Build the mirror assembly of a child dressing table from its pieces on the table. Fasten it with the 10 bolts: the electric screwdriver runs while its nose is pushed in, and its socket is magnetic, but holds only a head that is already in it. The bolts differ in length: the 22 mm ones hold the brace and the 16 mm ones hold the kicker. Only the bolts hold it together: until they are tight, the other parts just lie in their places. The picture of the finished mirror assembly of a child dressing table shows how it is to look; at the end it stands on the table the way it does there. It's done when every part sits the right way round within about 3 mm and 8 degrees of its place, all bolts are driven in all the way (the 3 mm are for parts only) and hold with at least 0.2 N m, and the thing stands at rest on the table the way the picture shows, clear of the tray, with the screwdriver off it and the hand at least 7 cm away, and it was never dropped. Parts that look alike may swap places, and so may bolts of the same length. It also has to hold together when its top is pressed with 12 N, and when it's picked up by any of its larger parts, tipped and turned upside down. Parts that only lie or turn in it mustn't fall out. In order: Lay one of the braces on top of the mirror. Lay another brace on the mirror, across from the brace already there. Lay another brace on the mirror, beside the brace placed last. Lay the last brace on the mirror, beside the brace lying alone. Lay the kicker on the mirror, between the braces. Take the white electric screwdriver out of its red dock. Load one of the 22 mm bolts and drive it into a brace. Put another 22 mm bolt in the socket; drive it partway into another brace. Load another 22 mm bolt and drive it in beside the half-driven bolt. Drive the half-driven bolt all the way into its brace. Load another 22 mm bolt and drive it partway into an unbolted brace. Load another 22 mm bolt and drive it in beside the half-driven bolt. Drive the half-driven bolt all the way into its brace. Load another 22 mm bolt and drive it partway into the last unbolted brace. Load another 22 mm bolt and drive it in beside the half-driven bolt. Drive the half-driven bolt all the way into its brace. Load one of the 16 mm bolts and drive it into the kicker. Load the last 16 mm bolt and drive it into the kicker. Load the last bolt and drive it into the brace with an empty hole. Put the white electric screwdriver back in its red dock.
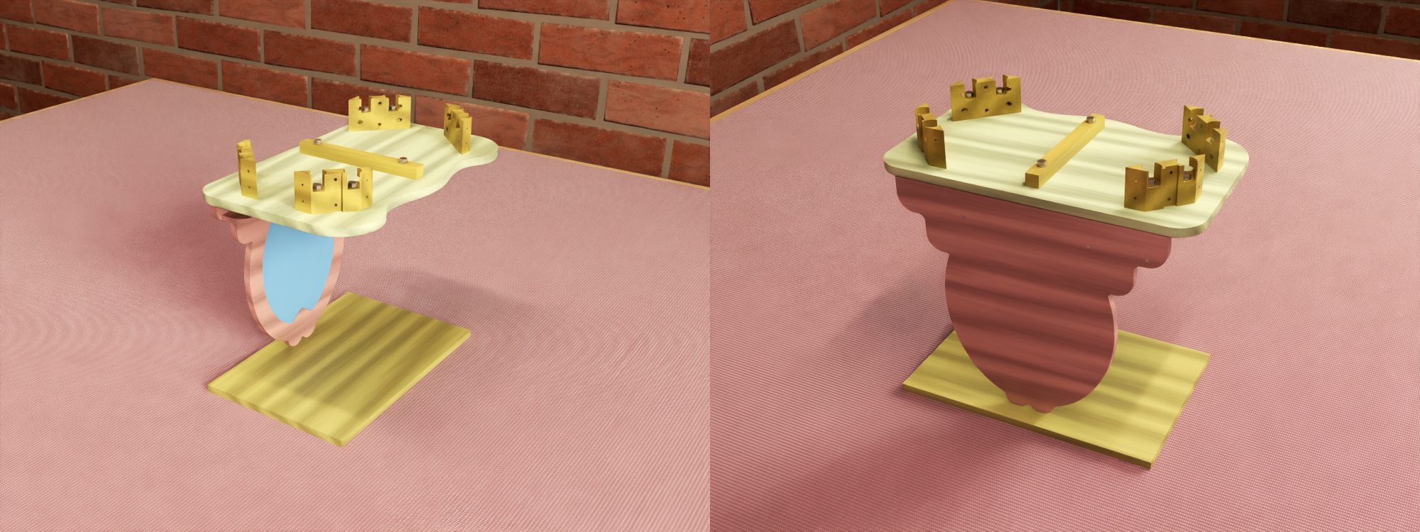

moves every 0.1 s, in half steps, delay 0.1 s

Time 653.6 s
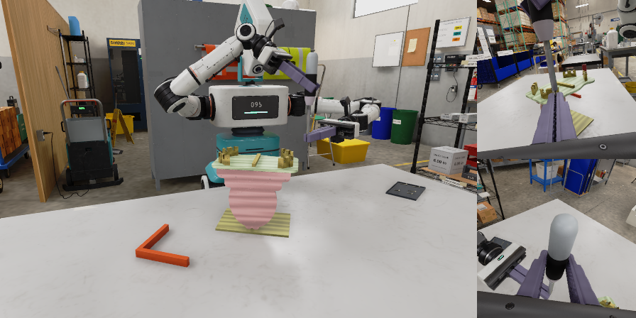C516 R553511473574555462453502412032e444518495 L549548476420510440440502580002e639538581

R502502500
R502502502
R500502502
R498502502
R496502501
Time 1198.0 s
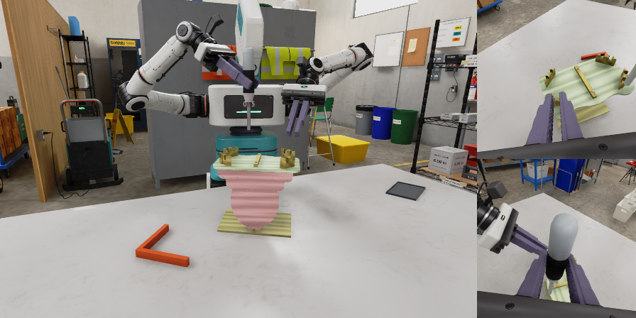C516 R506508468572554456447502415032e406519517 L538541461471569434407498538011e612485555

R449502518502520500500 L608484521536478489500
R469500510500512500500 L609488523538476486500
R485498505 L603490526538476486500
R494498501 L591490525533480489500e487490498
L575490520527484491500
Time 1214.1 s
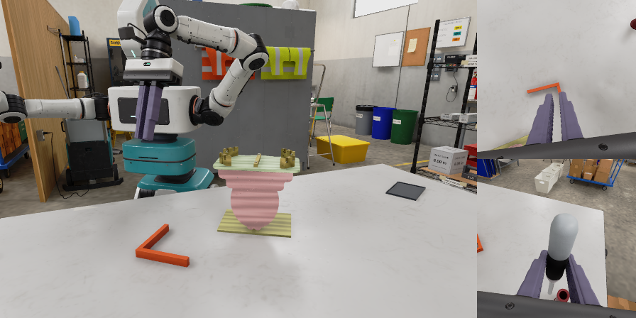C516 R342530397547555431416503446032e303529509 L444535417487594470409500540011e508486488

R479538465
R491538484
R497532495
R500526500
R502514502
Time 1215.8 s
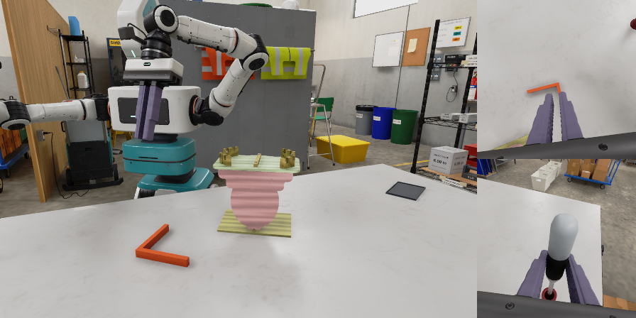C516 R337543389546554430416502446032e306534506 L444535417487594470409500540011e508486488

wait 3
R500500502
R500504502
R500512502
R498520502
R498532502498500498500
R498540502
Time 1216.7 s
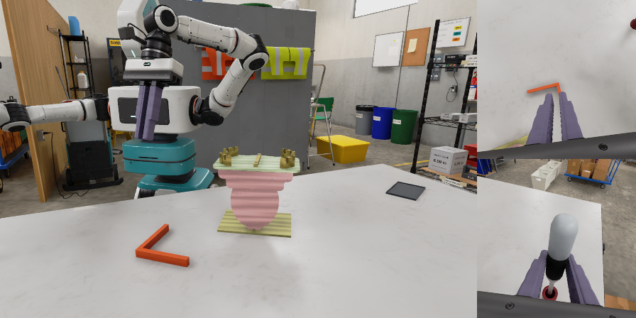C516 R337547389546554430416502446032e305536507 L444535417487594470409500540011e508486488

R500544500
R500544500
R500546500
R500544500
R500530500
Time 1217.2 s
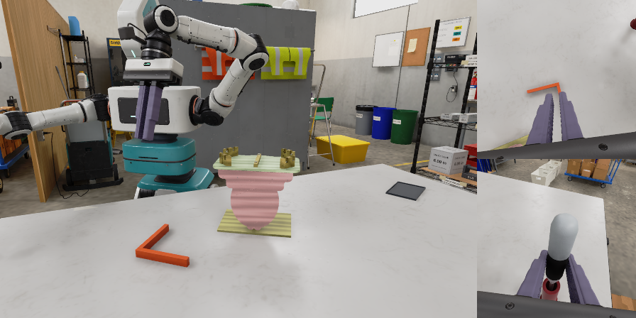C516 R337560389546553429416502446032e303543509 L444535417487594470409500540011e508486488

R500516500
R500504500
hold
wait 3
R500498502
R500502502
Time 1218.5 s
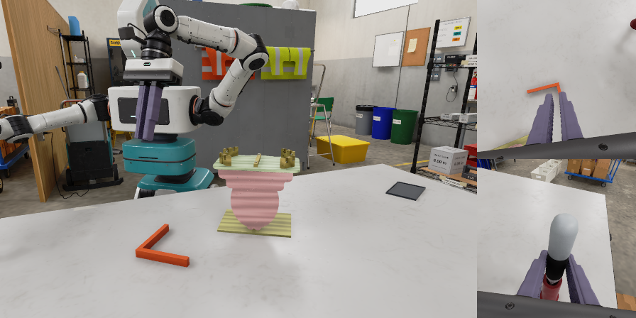C516 R337566389546553429416502446032e303547510 L444535417487594470409500540011e508486488

R500508502
R498508502
R500508502
R500508500
R500508500
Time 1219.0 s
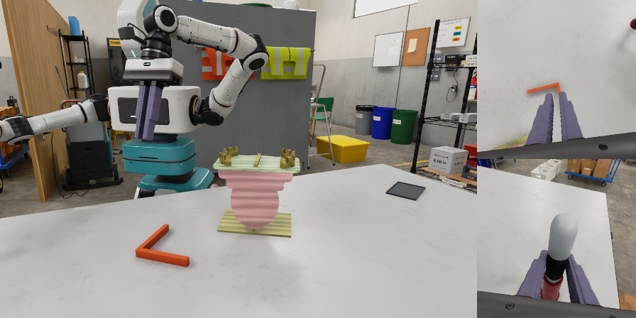C516 R337569389546553429416502446032e303548510 L444535417487594470409500540011e508486488

R500508502
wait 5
R498508502502500502532
hold
hold
hold
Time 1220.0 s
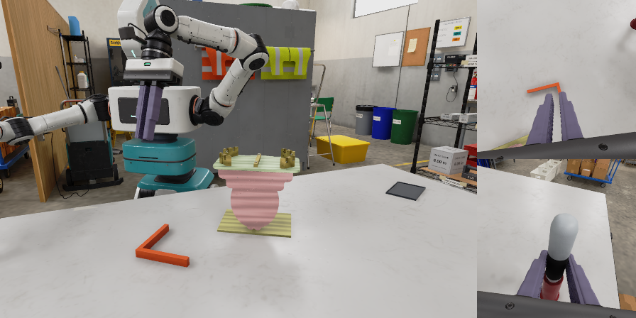C516 R337570389546553429416502447032e303549511 L444535417487594470409500540011e508486488

R500504500502500500500
hold
R500498500
R498498502
R495492507
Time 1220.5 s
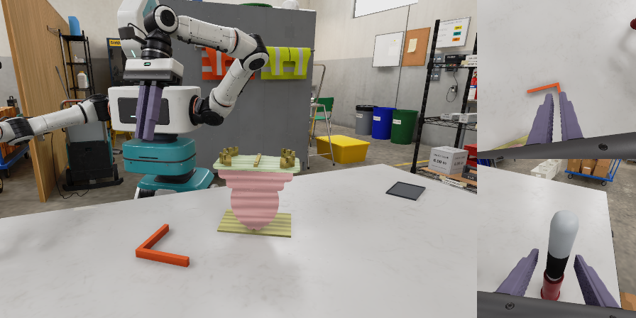C516 R337571390546554429416502446064e303549511 L444535417487594470409500540011e508486488

R489486516
R483478526
R480474533
R479470537
R477466539
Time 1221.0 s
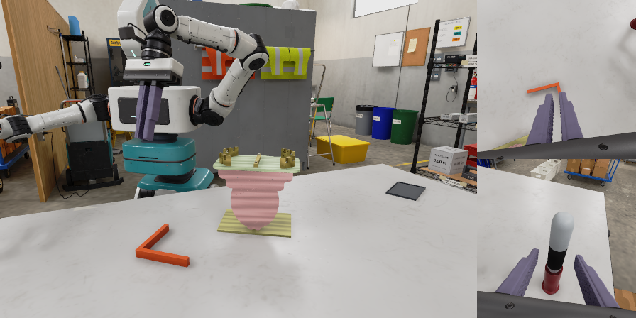C516 R333565396546554429415502447064e299548515 L444535417487594470409500541011e508486488

R476456535
R480442531
R484436524
R491436516
R496452509
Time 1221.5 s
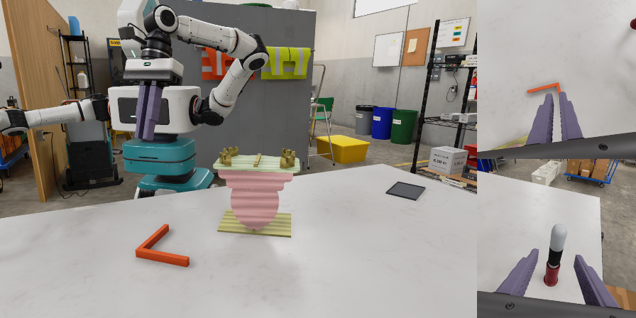C516 R328551404546554429416502446064e293543521 L444535417487594470409500540011e508486488

R497474505
R498490500
hold
hold
hold
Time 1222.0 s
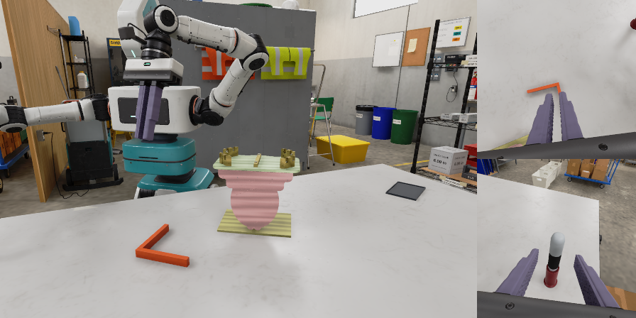C516 R327545405546554430416502446064e293540521 L444535417487594470409500540011e508486488

hold
hold
hold
hold
hold
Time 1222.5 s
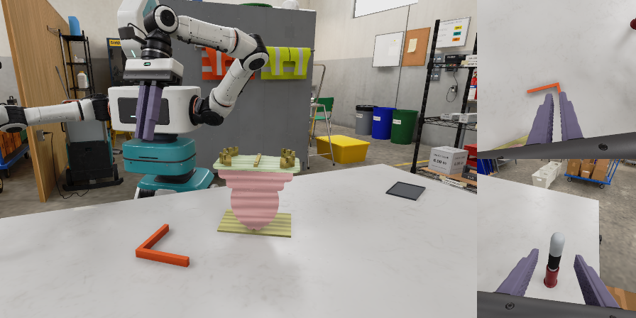C516 R327545405546554430416502446064e293540521 L444535417487594470409500540011e508486488

done
